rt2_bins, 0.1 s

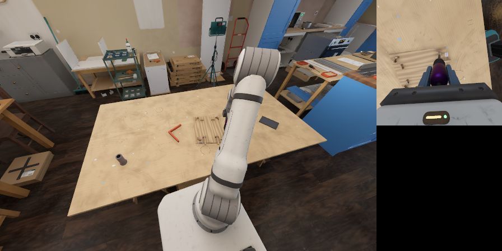R 474 -319 188, -1 -4 -100, -94 33 0, 35. Base. Head -19 48. Camera -1 125 824, 64 -21 -74, -32 -95 0

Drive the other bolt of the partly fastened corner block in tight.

0 127 126 126 128 128 128 254 128 128 128 128 128
